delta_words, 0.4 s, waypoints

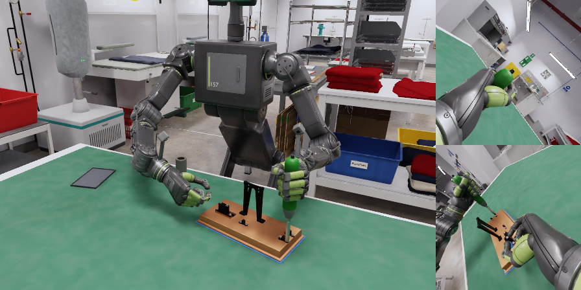R -13 476 870, 92 34 20, 13 20 -97, 5, tips 18 33 106, 18 62 108, 6 43 74, -10 40 66, -21 39 59. L 120 346 689, -85 -5 -52, -52 13 84, 0, tips 35 -63 103, 20 -36 70, 6 -35 69, -9 -31 65, -22 -30 63. Base. Camera 562, 0 36 93, 100 -1 0

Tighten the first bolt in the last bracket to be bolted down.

R right 0 close 1t500500500i500500500m500500500r500500500l500500500 L left 1 down 5 near 1 tipaway 0t499498498i501493486m499488490r499487489l501490485 B500500500
